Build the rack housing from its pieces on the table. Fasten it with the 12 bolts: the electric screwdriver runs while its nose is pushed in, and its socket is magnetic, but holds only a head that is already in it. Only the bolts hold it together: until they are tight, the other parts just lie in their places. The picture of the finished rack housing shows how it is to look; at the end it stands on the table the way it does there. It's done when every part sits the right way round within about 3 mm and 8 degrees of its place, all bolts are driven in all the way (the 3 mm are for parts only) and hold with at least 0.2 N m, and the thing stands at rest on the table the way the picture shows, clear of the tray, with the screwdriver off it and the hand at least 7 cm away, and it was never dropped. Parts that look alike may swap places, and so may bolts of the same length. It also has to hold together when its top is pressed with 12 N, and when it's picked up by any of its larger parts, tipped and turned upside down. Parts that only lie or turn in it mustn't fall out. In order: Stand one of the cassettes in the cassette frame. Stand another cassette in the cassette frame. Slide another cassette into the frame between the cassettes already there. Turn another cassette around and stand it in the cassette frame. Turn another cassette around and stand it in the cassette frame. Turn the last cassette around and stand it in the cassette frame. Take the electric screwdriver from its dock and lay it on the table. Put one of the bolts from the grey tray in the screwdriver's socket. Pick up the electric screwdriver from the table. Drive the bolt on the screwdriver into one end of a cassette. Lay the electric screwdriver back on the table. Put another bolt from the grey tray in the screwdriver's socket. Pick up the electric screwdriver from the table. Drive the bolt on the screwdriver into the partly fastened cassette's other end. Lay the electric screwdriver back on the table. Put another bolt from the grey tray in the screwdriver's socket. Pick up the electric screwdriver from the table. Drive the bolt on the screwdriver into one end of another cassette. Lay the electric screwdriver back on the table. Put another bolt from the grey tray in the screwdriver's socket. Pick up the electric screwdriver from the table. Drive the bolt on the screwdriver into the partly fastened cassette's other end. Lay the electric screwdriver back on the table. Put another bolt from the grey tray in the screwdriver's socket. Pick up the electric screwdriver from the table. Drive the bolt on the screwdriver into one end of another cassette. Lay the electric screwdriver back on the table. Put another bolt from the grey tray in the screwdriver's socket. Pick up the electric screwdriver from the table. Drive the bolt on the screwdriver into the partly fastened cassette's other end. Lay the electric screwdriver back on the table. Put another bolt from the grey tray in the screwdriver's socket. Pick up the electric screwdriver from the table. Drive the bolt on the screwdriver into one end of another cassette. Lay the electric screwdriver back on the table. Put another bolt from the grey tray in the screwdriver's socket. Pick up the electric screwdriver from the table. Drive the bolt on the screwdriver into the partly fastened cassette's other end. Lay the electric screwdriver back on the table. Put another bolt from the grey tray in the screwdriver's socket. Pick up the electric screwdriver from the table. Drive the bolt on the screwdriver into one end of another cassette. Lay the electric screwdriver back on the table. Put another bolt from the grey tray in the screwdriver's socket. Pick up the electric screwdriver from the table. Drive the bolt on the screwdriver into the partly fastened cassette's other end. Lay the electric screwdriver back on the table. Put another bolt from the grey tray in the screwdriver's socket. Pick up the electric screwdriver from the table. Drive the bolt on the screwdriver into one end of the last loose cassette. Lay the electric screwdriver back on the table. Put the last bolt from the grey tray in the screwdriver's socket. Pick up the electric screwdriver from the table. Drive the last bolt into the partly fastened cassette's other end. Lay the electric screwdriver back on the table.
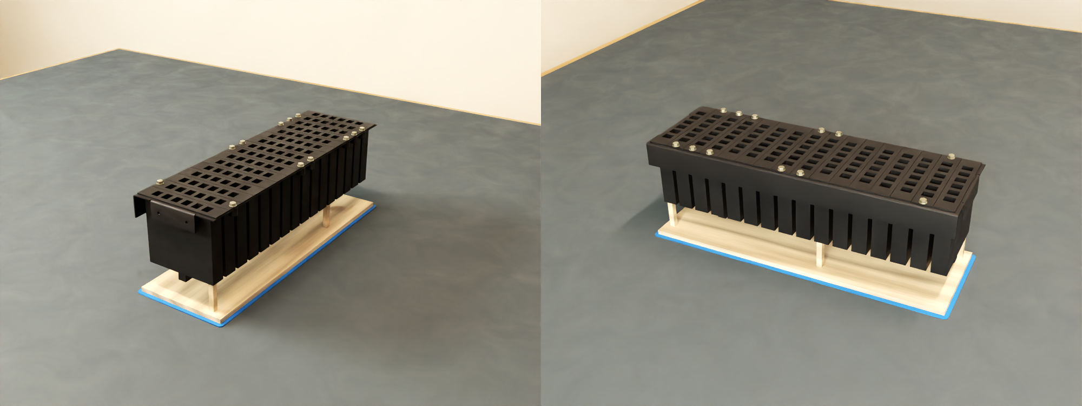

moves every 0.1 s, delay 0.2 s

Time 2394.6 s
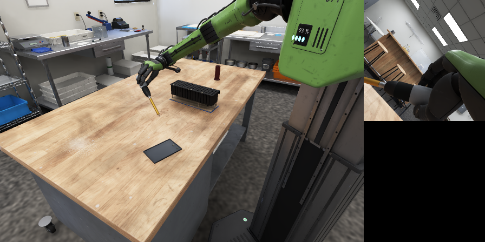C533 R454588468446569452480434428028t515525624i524568625m506567626r490543556e531533475

R504500507500501500500 B500500484
R510501517500502500500 B500500470
R517502525499504500500 B500500457
R521501528499504500500 B500500446
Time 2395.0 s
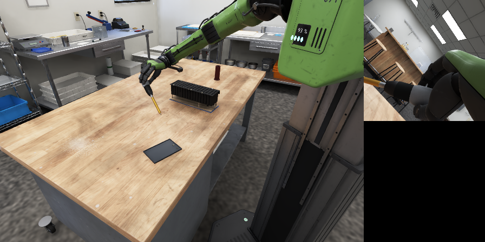C533 R458588474444569455477434428028t515525624i524568625m506567626r490543556e534534476

R522501525499504500500t503520494 B500500437
R520500519499504500500 B500500431
R517500514500503500500 B500500426
R513499509500502500500 B500500425
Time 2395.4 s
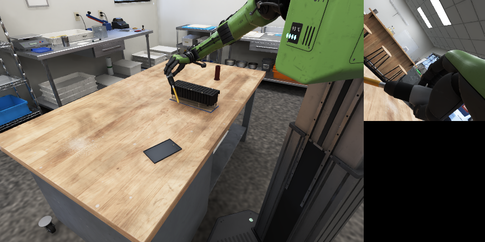C533 R488589505435569468461433436028t515525624i524568625m506567626r490543556e551536483

R509499505 B500500425
B500500428
R497499499 B500500434
R490499495500499500500 B500500442
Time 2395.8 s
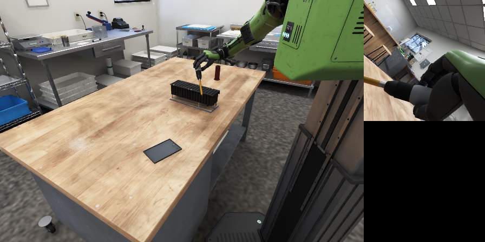C533 R526589527429569485446433448027t515525624i524568625m506567626r490543556e577538488

R483499493500498499500t502520495 B500500452
R478498491500497499500 B500500464
R473497490500496500500 B500500477
R469497488501495500500 B500500489
